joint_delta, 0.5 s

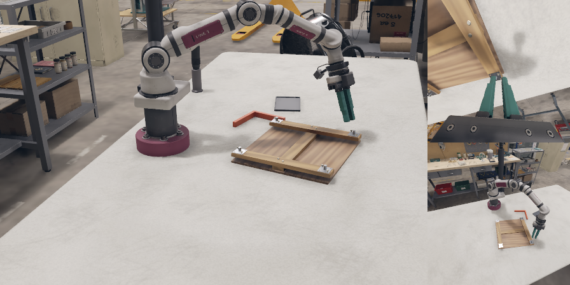R joints -26 62 55 -41 64 59, 560 182 837, 30 -21 -93, 61 79 1, 13. Camera 624 -1317 1419, -30 86 -41, 95 31 -4

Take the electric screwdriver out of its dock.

R447423467485634410528
